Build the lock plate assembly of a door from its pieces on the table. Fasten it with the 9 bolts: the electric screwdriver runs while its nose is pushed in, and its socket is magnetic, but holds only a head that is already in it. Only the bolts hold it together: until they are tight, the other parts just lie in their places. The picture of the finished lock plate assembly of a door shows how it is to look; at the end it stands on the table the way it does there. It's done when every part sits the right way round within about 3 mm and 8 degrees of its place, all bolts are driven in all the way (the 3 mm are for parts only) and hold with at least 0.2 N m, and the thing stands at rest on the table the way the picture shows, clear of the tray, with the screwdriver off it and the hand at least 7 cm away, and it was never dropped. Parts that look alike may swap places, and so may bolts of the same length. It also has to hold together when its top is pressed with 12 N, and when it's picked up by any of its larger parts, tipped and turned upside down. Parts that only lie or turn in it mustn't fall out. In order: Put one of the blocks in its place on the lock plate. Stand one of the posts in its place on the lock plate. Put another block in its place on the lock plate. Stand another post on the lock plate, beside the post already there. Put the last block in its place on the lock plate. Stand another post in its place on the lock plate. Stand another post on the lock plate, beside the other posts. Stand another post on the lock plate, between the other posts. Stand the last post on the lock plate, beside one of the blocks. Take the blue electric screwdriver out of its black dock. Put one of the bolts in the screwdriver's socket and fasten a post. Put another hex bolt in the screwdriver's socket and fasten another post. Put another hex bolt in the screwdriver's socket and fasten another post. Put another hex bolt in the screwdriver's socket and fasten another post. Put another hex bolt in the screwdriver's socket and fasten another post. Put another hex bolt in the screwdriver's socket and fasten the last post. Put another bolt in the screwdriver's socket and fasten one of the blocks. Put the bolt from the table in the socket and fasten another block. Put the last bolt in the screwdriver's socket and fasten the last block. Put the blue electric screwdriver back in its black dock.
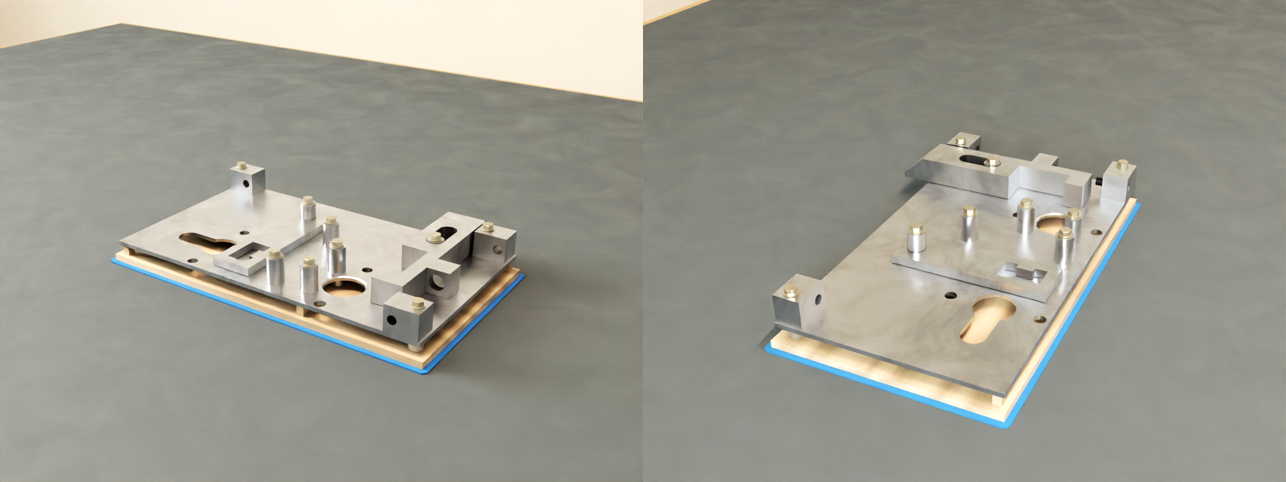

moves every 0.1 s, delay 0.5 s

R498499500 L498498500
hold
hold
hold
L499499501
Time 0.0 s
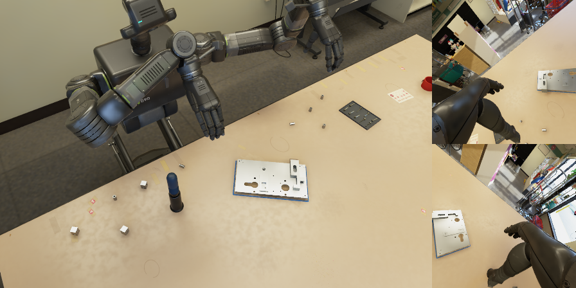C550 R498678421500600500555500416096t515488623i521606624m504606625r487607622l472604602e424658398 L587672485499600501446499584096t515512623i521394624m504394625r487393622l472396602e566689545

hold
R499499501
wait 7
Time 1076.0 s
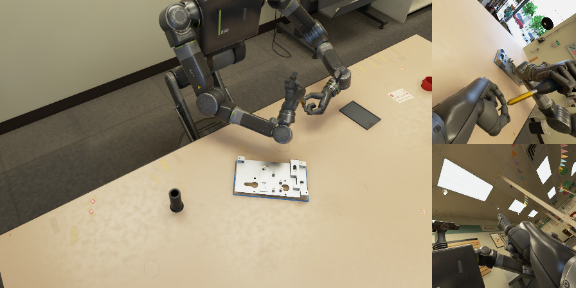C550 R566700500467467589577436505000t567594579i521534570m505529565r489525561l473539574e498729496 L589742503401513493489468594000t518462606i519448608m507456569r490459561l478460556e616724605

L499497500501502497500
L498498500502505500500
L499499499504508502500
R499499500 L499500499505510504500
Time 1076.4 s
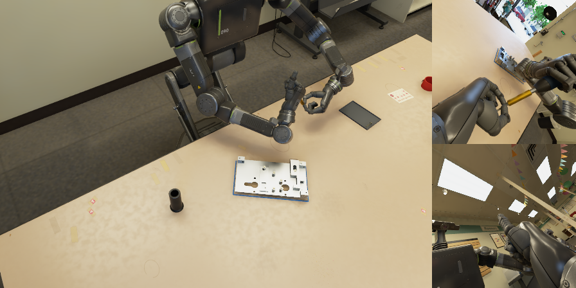C550 R566700500467467588577436505000t567594579i521534570m505529565r489525561l473539574e498729496 L590742502403524498490468594000t518462606i519448608m507456569r490459561l478460556e619721604

L499500499506511505500
L498499499506511504500
L498498499506511504500
L498499500506511504500
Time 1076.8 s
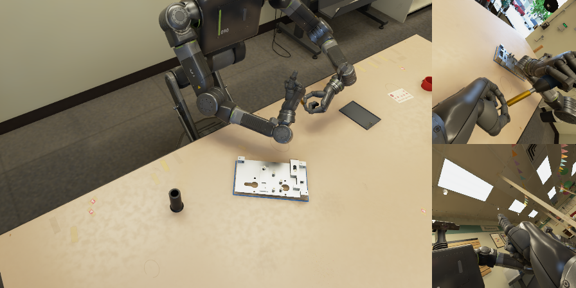C550 R566700500467467588577436505000t567594579i521534570m505529565r489525561l473539573e498729496 L590741502403524506496465593000t518462606i519448608m507456569r490459561l478460556e620720600

L499500500506511504500
L499499500503507503500
L499499500501502501500
hold
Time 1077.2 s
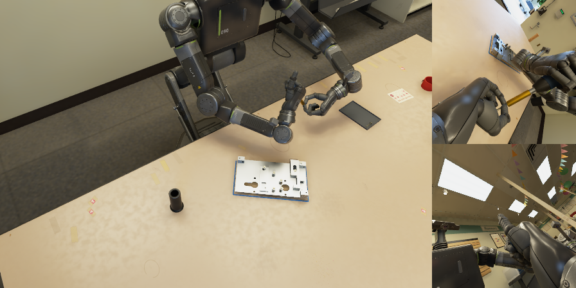C550 R566700500467467588577436505000t567594579i521534570m505529565r489525561l473539574e498729496 L590741502404518520511458590000t518462606i519448608m507456569r490459561l478460556e620720592

hold
hold
hold
hold
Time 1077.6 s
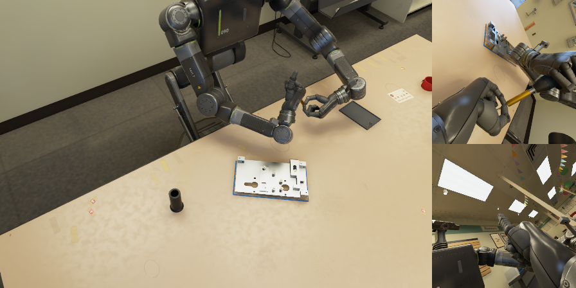C550 R566700500467467588577436505000t567594579i521534570m505529565r489525561l473539574e498729496 L590741503406511533524453585000t518462606i519448608m507456569r490459561l478460556e620719583

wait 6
Lt499498499
hold
hold
Lt500498499
hold
hold
hold
hold
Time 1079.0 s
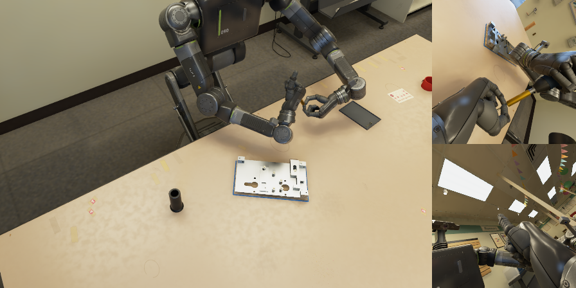C550 R566700500467467588577436505000t567594579i521534570m505529565r489525561l473539574e498729496 L590741503406511533524453585000t517462606i519448608m507456569r490459561l478460556e620719583

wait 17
Li501503499
hold
hold
hold
L498499500
Lt500499499i500501499
Lt500501500i500499500
hold
Lt500502500i500498500
Lt500503500i500497500
Lt500505500i499495500
Lt500506501i499492500m500500503r500500502l500500502
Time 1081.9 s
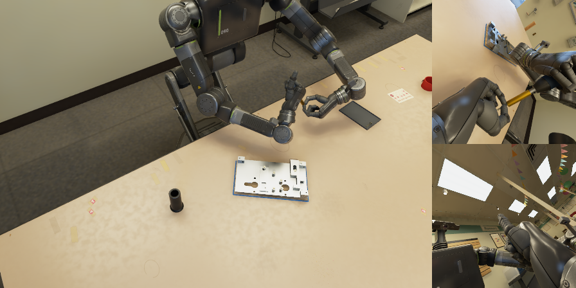C550 R566700500467467589577436505000t567594579i521534570m505529565r489525561l473539574e498729496 L590741503406511533524453585000t517462606i520448608m507456569r490459561l478460556e620719583

Lt501503500m500500504
Lr500500502
Li499499500m499500502r500500502l500500502
L501499499t500499500r500500502
L505499499m500500501
L509500499m500500501r500501501l501501501
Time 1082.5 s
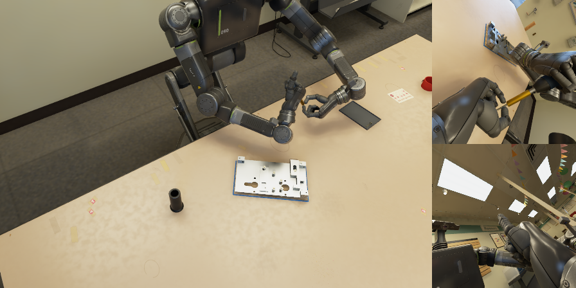C550 R566700500467467589577436505000t567594579i521534570m505529565r489525561l473539574e498729496 L590741503406511533524453585004t517468607i519441608m507457571r490459562l478460557e620719583

L512501499r500501501
L508501498
L503499499
hold
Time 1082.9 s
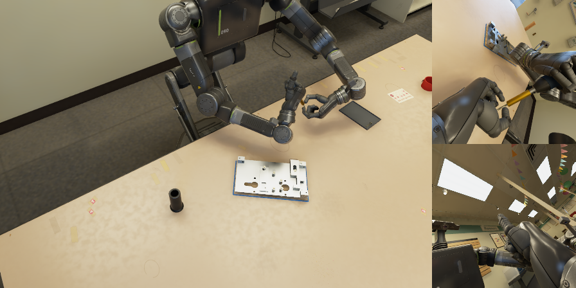C550 R566700500467467589577436505000t567594579i521534570m505529565r489525561l473539574e498729496 L590741502406511533524453585005t518468606i518438608m506457573r490459565l478460559e620719582

hold
hold
hold
hold
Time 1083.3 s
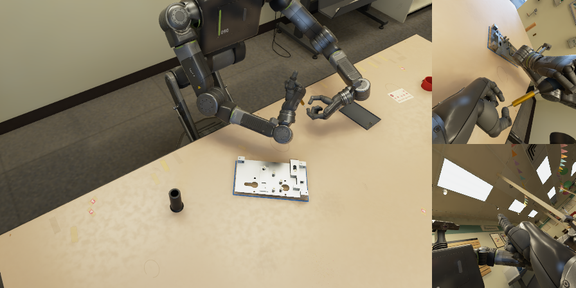C550 R566700500467467589577436505000t567594579i521534570m505529565r489525561l473539574e498729496 L595742502406511533524453585005t518468607i518438608m506457574r490460566l479461560e620718580

hold
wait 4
L500493502499500499500
L503485503498500497500
L506475505497499495500
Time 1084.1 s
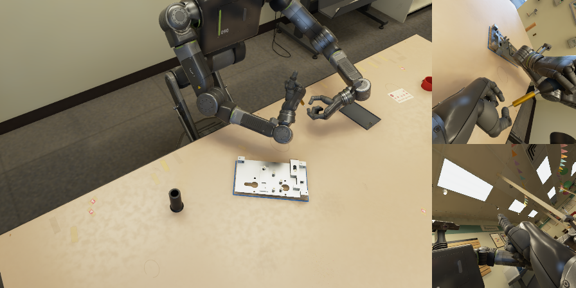C550 R566700500467467589577436505000t567594579i521534570m505529565r489525561l473539574e498729496 L595742502406511533524453585005t518468607i518438608m506457574r490460566l479461560e620718580

L508468506496498494500e514485515
L512462508495497491500
L515458509493496488500
L515458510492495486500
L514464510492495485500
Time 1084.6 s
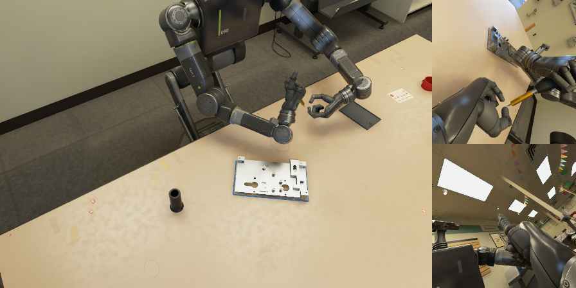C550 R566700500467467589577436505000t567594579i521534570m505529565r489525561l473539574e498729496 L596738502406514532523454586005t518468607i518438608m506457574r490460566l479461560e622716583

L513470509493494484500
L512476509494494484500
L511481509495494484500
L511483508496493484500
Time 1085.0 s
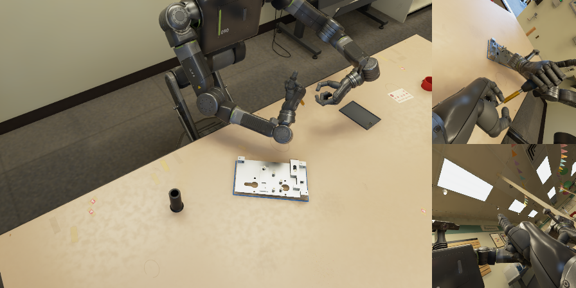C550 R566700500467467589577436505000t567594579i521534570m505529565r489525561l473539574e498729496 L602723506408530526512459591005t518468607i518438608m506457574r490460566l479461560e629707592

L510486508496493483500
L509488508497493483500
L509490507498492483500
L509491507499492483500
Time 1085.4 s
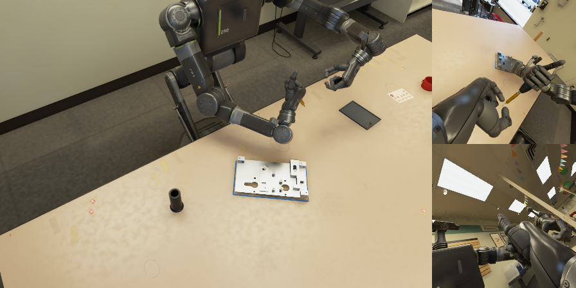C550 R566700500467467589577436505000t567594579i521534570m505529565r489525561l473539574e498729496 L608713509416553514495467594005t518468607i518438608m506457574r490460566l479461560e633700601

L508493507500492484500
L508493507500492484500
L508494507501492483500
L509495507502492483500
